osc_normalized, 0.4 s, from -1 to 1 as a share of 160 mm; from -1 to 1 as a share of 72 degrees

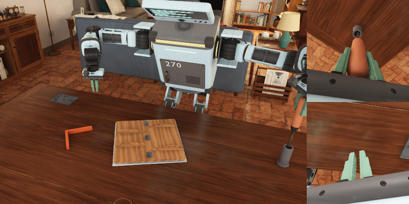R 350 -440 111, 1 0 -100, 34 -94 0, 9. L 499 562 272, 0 0 -100, -90 -44 0, 32. Base. Camera 1484 321 784, -82 -29 -50, -34 94 1

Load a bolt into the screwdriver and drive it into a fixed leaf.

[0.000, 0.000, 0.000, 0.000, 0.000, 0.000, 0.83, -0.013, -0.390, 0.117, -0.045, 0.006, -0.001, 0.99, 0.000, 0.000, 0.000]
